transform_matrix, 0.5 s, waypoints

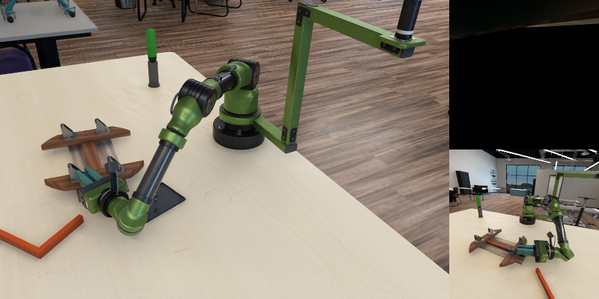R 503 94 63, 26 -97 -1, 97 26 -4, 13. Camera 602 977 674, -42 -74 -54, -88 47 3
matrix: -0.040 0.966 0.256 0.503 -0.002 0.256 -0.967 0.094 -0.999 -0.039 -0.008 0.063; gripper: 0.013

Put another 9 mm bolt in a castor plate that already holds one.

matrix: 0.041 0.961 0.274 0.489 0.154 0.265 -0.952 0.123 -0.987 0.082 -0.137 0.099
